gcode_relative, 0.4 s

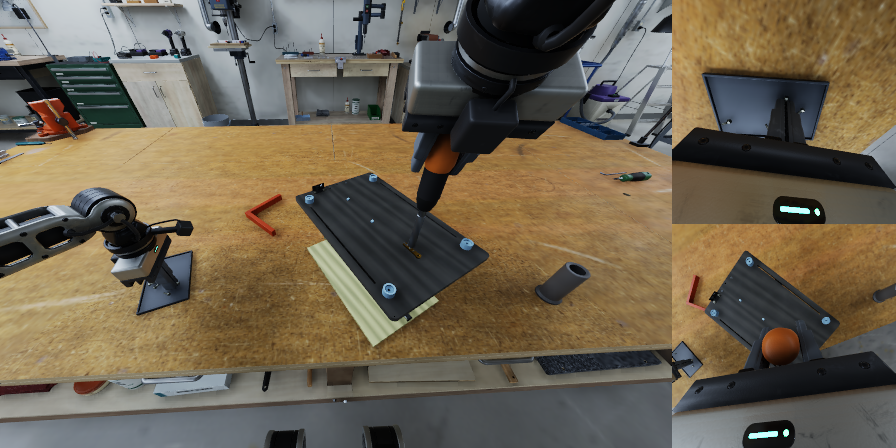R 371 -134 323, 49 -9 -87, -19 -98 0, 34. L 422 360 15, 0 0 -100, -98 -20 0, 2. Base. Head -2 42. Camera 123 -3 449, 74 -3 -67, -3 -100 0

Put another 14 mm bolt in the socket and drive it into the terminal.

T1 G91 G1 X1.3 Y0.9 Z-0.6 A0.0 B0.0 C0.0 S24.6
T2 G91 G1 X0.0 Y0.0 Z0.0 A0.0 B0.0 C0.0 S0.4
